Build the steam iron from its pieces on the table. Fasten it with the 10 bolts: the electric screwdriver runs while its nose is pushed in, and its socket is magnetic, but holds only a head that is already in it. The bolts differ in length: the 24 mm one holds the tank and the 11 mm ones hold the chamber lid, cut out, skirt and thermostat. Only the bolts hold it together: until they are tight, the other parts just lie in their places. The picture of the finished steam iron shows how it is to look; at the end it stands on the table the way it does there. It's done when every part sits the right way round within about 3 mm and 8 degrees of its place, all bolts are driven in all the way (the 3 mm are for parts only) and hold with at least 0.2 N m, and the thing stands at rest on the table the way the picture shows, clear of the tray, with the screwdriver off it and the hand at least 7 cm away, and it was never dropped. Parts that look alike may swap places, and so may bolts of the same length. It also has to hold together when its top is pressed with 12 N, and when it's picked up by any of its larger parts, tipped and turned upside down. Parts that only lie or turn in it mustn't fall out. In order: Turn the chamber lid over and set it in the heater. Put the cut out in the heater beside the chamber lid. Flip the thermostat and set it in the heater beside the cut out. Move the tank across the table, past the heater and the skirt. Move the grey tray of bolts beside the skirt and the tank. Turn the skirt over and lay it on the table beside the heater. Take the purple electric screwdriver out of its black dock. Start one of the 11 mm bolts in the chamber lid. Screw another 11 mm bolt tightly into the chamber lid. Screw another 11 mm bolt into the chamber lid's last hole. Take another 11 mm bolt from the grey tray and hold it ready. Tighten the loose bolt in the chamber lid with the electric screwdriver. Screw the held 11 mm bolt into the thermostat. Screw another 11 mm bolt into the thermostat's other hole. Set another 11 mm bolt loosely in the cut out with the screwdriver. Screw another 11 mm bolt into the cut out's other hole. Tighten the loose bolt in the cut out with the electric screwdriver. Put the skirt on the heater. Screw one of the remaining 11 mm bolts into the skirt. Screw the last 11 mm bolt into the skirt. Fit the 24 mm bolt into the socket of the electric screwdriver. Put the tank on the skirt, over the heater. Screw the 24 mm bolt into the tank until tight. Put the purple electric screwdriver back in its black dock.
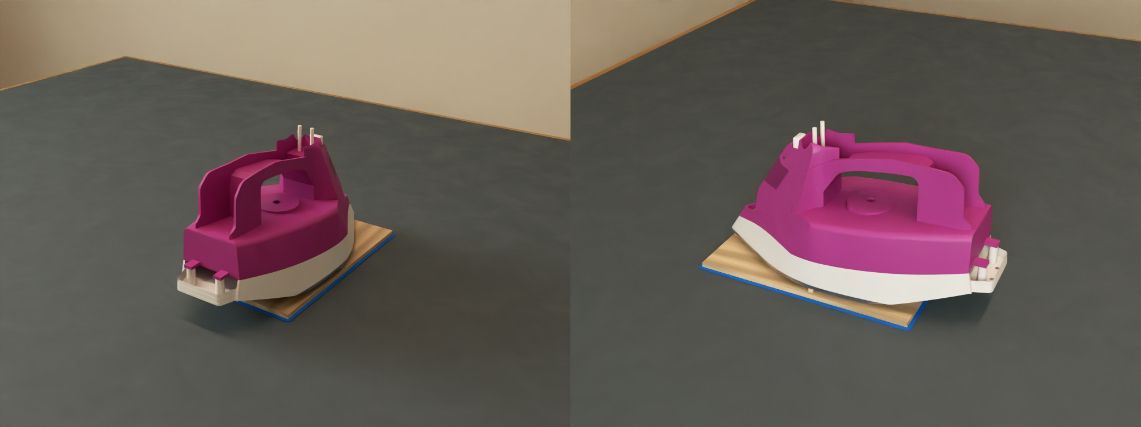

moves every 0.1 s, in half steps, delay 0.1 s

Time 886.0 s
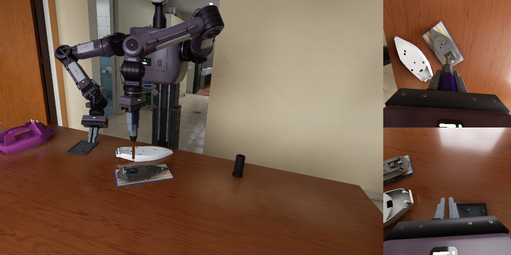C518 R390606484504580440400502496011e329513565 L451571446500600500472500404029e515469469

R445508530546530496500 L508516497e494506497
R444506532548532494500 L502514500
R444510534549534491509 L500512502
R443518538553536489504
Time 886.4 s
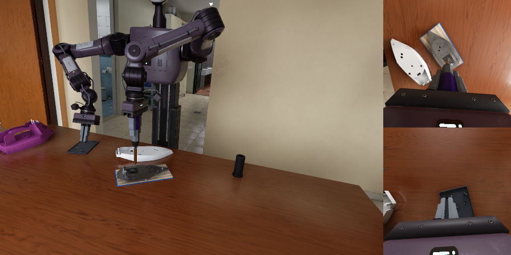C518 R378608491496595468402502518006e329511561 L453575444500600500472500404029e515470468

R448526535549534487500
R473530522529522492500
R495528509
R502514502
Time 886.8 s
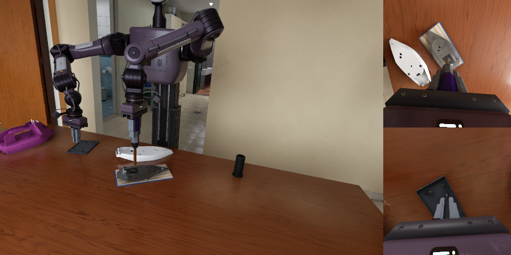C518 R367613497500600499408500540009e330513554 L452576444500600500472500404029e514471468

R502502500
hold
L502498502
hold
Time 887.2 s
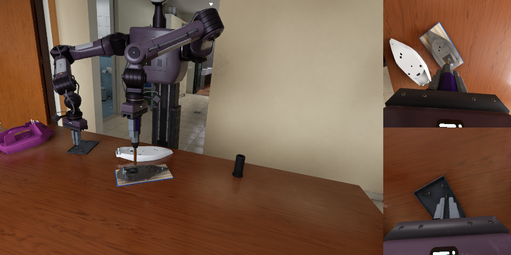C518 R367615497500600500408500540009e331514553 L452576444500600500472500404029e515471468

hold
hold
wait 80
R502504502500494500500 L504502501
R502516502502482502500 L504512503
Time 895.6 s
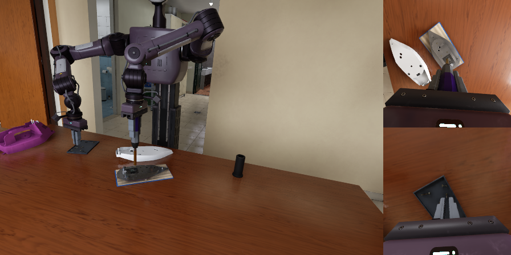C518 R367615497500600500408500540009e331514553 L452576444500600500472500404029e514471468

R503522504502480502500 L504518503
R502520502e502502488 L502514502
R500512502498498500491 L502506502
L502504502
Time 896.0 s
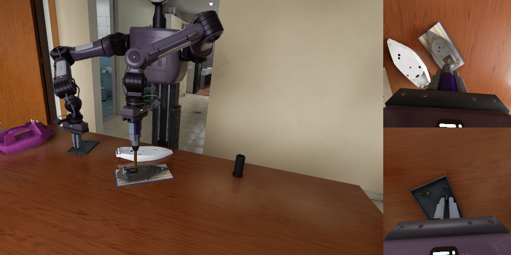C518 R368619497500600501405499530009e332515551 L453580444500600500472500404029e514473467

L503502504
L503502504
L502502502
hold
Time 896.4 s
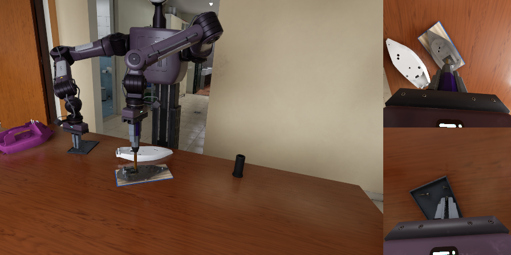C518 R367620497499600500405499530003e332515551 L453581445500600500472500404029e514474467

hold
hold
hold
hold
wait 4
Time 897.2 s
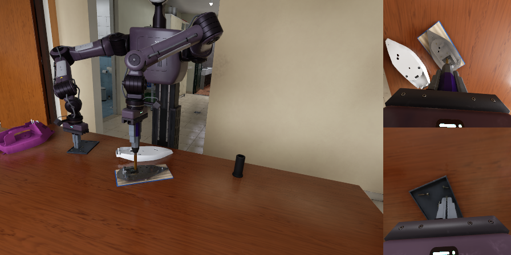C518 R367620497500600500405499530002e332515551 L453582445500600500472500404029e514474467

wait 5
R502498502
R502490502 L502498502
R502480502 L502500502
R502472502 L502502502
R502472502 L502502502
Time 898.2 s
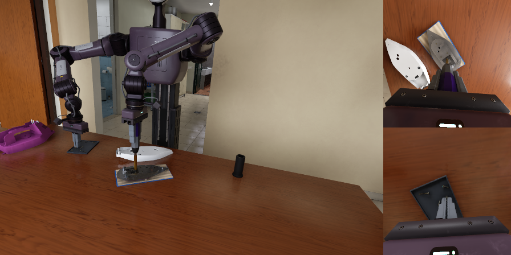C518 R367618498499600500405499530002e331514552 L453582444500600500472500404029e514474467

R502474500 L502500502
R502480502 L502500502
R502488502
hold
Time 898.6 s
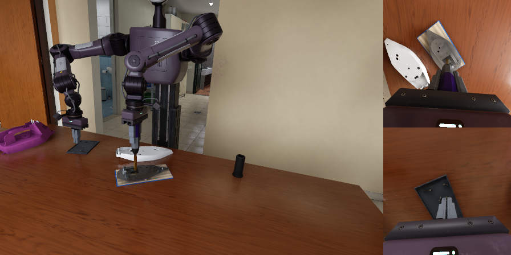C518 R367613498499600500405499530002e330512553 L452583444500600500472500404029e514475467

hold
L502500502
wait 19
R502496502
R502478500 L502502502
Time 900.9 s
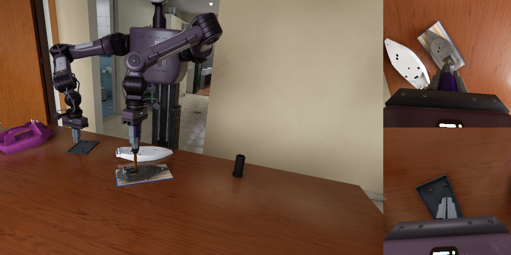C518 R368613498499600500405499530002e330512553 L452583444500600500472500404029e513475467

R504458497498498500500 L502504502
R522448487484488502500 L502506502
R547450474468476504500 L502506502
R571466458450466507500 L502506502
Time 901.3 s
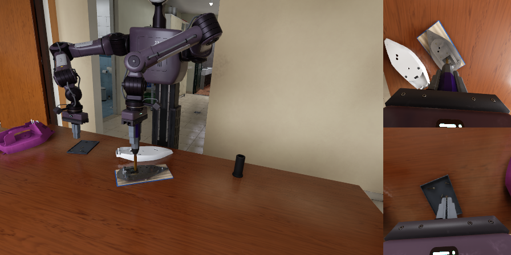C518 R369605496499600495404500526002e329509555 L452583444500600500472500404029e513475467

R590484450438458504500
R591492454439458500500e499522553 L502506502
R579492459445464497500e503530554
R574492462447466495500e508536547
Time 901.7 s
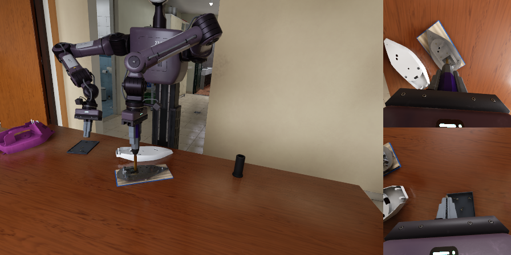C518 R387601486503590457400502497002e329511563 L452583444500600500472500404029e513475467

R578490461444464489500e513544535
R585488458442462486500
R595486457439458480500
R601486458438456474500
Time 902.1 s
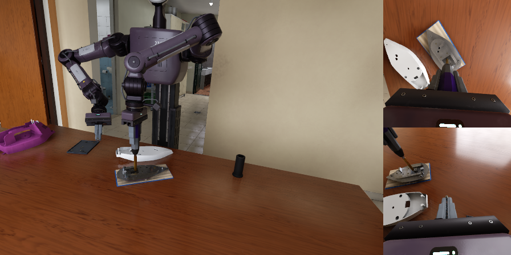C518 R404599478525566429405503469002e331520569 L452583445500600500472500404029e513476467

R596488463442458473500 L502506502
R586488466450464476500 L502506502
R565494471470476484500 L502506502
R539502477489490493500
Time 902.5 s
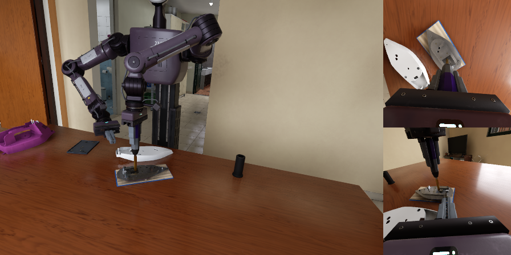C518 R424596468557526422419500442002e338534563 L452583444500600500472500404029e513476467

R516502484498498498500 L502506502
R505502495
L502506502
hold
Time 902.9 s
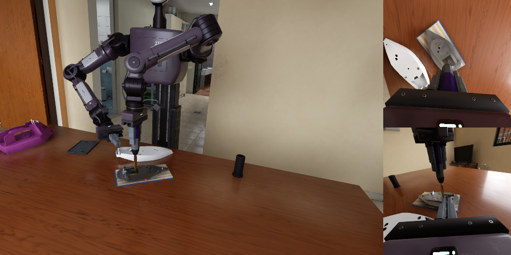C518 R429596465561520423422500438002e341538559 L452584444500600500472500404029e513476467

hold
hold
L502506502
hold
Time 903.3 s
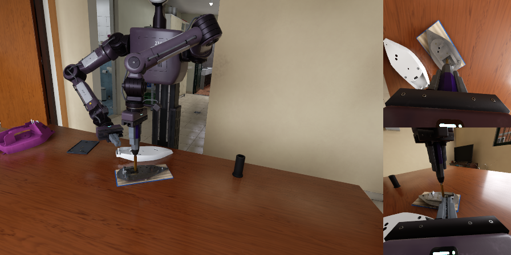C518 R429597465561520423422500438002e341538559 L452584444500600500472500404029e513476467

hold
L502506502
hold
hold
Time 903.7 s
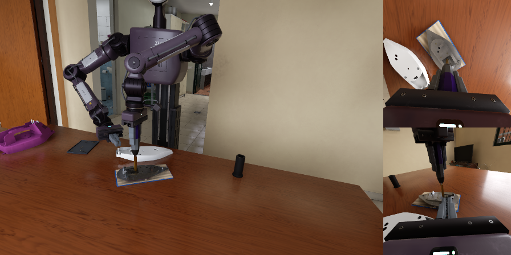C518 R429597465561520423422500438002e341538559 L452584444500600500472500404029e513476466

L502506502
hold
hold
hold
